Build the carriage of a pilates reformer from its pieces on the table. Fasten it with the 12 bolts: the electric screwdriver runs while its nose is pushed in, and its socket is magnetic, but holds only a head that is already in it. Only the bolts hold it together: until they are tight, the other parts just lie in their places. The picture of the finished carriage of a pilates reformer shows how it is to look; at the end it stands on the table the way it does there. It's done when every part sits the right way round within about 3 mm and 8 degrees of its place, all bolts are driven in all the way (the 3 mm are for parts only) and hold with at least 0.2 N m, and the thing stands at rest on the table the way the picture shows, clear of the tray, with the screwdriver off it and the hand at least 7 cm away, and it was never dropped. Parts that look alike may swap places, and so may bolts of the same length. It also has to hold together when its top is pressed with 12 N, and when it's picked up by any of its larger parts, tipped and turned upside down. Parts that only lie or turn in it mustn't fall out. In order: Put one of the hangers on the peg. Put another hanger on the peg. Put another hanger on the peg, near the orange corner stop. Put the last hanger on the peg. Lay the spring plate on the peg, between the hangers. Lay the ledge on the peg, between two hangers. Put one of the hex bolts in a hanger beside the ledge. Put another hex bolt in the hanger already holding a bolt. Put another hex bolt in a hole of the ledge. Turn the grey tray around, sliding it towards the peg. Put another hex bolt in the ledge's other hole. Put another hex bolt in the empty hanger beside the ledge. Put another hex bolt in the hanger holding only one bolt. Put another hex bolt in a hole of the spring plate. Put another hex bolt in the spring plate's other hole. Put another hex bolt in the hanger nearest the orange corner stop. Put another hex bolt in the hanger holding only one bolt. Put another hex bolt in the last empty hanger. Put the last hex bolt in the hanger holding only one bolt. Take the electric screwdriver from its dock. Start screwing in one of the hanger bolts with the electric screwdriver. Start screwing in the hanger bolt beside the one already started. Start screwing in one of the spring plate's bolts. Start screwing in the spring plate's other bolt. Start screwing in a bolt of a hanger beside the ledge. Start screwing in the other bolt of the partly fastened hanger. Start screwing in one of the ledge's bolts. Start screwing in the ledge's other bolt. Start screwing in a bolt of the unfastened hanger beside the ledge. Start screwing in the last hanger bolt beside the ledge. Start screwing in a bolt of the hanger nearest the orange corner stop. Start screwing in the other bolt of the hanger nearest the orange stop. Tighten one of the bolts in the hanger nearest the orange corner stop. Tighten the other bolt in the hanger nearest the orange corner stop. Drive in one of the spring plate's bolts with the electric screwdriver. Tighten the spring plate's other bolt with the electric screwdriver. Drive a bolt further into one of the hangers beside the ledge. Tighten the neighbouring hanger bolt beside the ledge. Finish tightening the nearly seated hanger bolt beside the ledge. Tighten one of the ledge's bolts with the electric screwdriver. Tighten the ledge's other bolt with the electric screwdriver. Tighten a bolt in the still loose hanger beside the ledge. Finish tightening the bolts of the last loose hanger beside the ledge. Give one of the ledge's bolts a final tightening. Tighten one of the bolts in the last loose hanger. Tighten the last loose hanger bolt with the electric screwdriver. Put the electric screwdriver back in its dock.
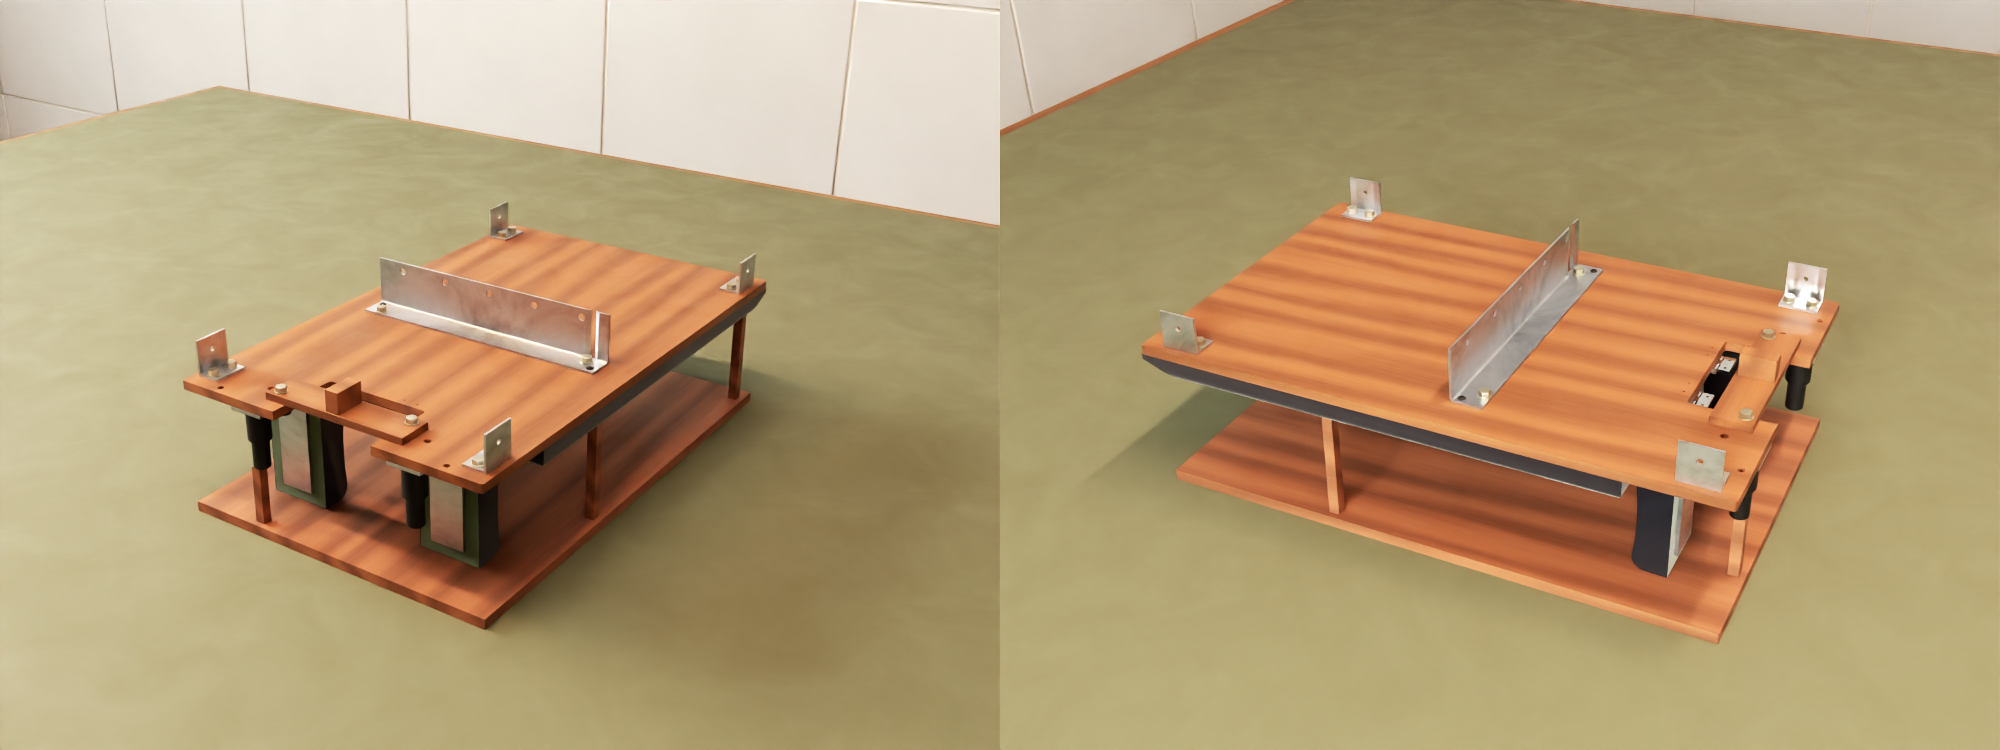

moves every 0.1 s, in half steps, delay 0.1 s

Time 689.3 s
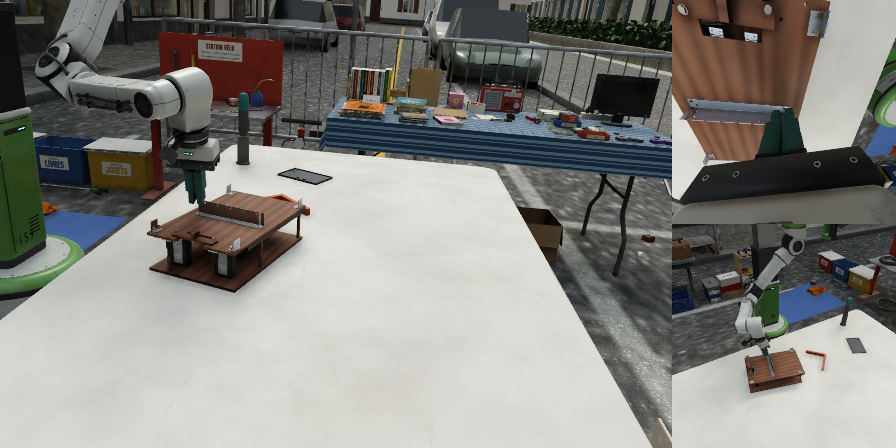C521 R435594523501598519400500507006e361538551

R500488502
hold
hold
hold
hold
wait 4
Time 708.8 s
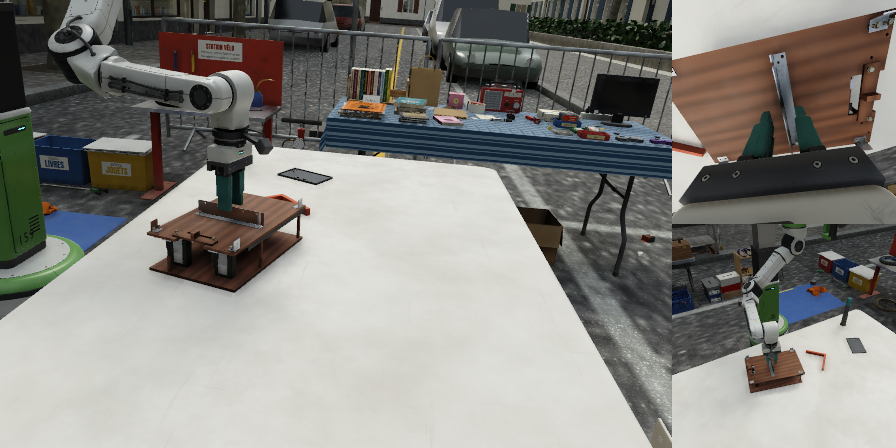C521 R452597521501600500462500407028e372528544

R502510500
R500506498
hold
R500500500
hold
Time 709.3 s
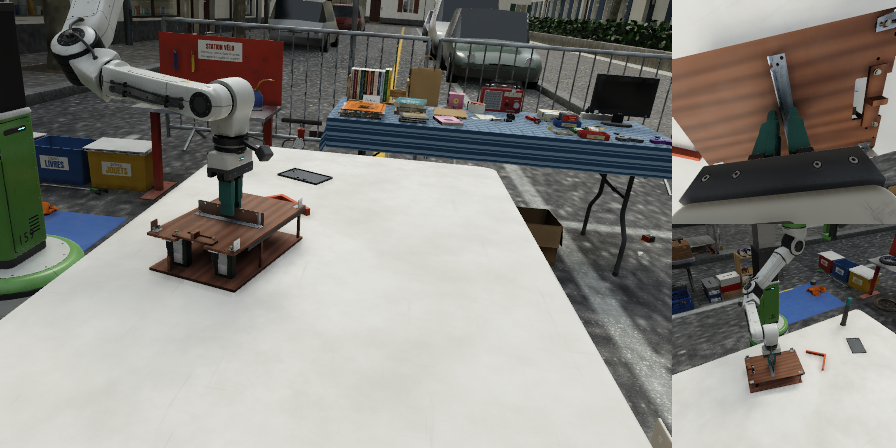C521 R452599521500600500462500407016e373528544

hold
hold
hold
R500498500500500500484
hold
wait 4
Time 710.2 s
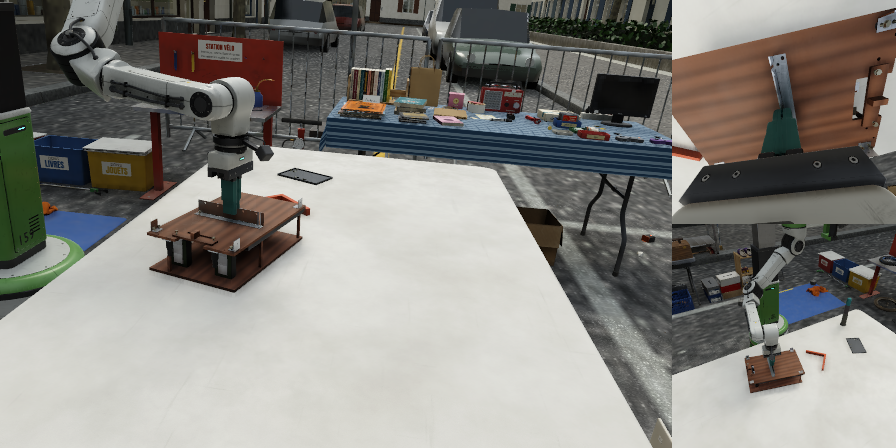C521 R452599521501600500462500407001e373528544

hold
hold
hold
hold
hold
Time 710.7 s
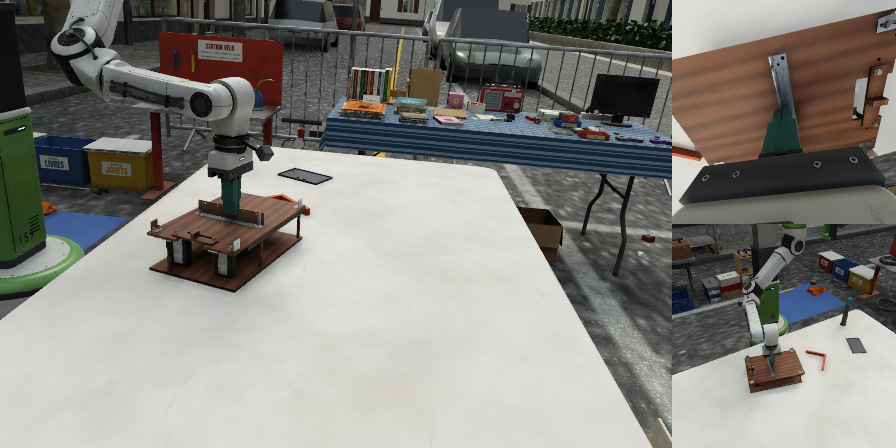C521 R452599521501600500462500407000e373528544

hold
hold
hold
R498500500
hold
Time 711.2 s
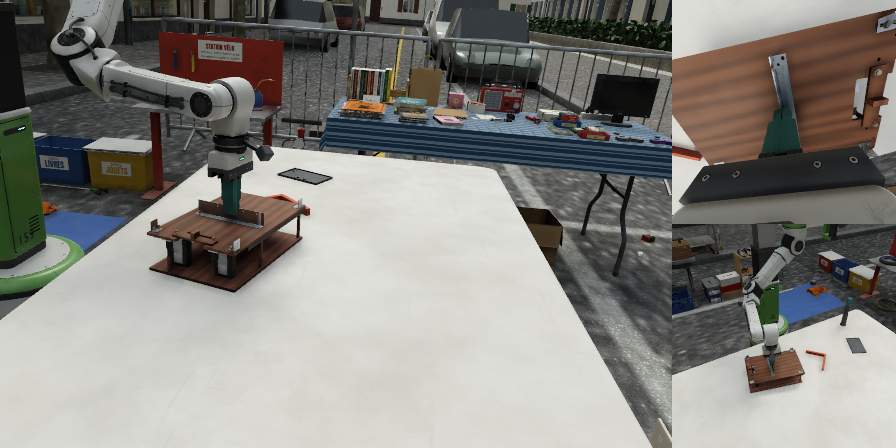C521 R452599521501600500462500407000e373528544

hold
R498498500
R498496500
R500494500
R500492500
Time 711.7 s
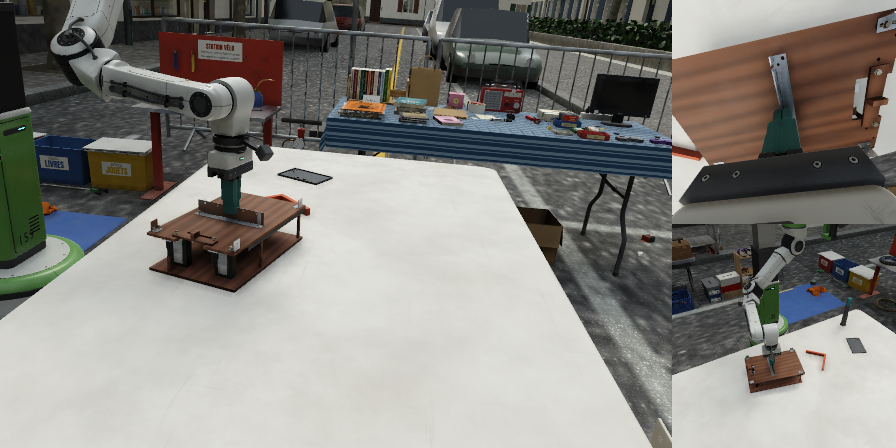C521 R452599521501600500462500407000e373528544

R500492500
R502494502
hold
hold
hold
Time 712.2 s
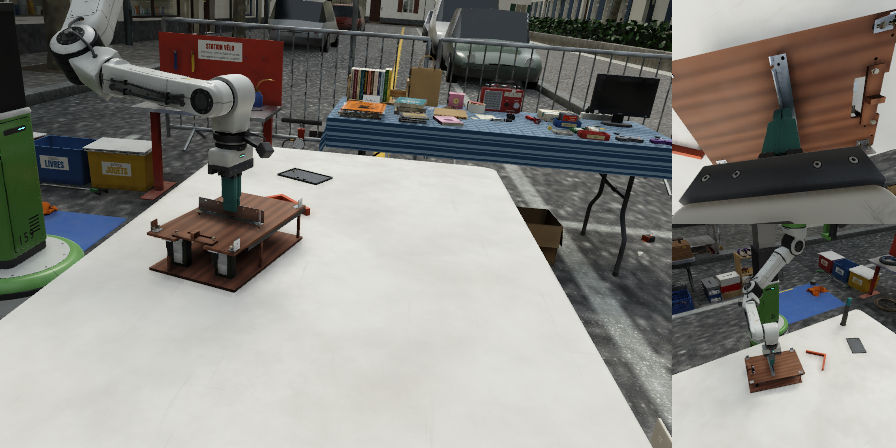C521 R453598522501600500462500407000e373528544

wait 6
R498500500
hold
hold
hold
hold
